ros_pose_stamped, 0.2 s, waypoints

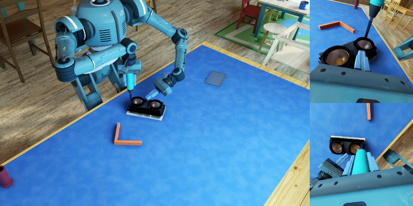R 357 -113 193, 0 -1 -100, -69 -73 0, 34. L 394 -20 67, -25 -88 -40, -96 28 -1, 0. Base. Camera 1230 -883 1056, -51 56 -65, 73 68 2
right_pose: {position: {x: 0.3574, y: -0.1126, z: 0.1927}, orientation: {x: 0.929, y: -0.369, z: 0.004, w: 0.004}}
right_gripper: {position: 0.0335}
left_pose: {position: {x: 0.3940, y: -0.0204, z: 0.0669}, orientation: {x: 0.501, y: -0.671, z: 0.330, w: 0.435}}
left_gripper: {position: 0.0000}
base: {forward: 0.0000, left: 0.0000, turn_left: 0.000}

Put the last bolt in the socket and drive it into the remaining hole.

right_pose: {position: {x: 0.3593, y: -0.1149, z: 0.1897}, orientation: {x: 0.929, y: -0.370, z: 0.010, w: 0.004}}
right_gripper: {position: 0.0000}
left_pose: {position: {x: 0.3937, y: -0.0202, z: 0.0630}, orientation: {x: 0.504, y: -0.672, z: 0.327, w: 0.433}}
base: {forward: 0.0000, left: -0.0002, turn_left: 0.000}
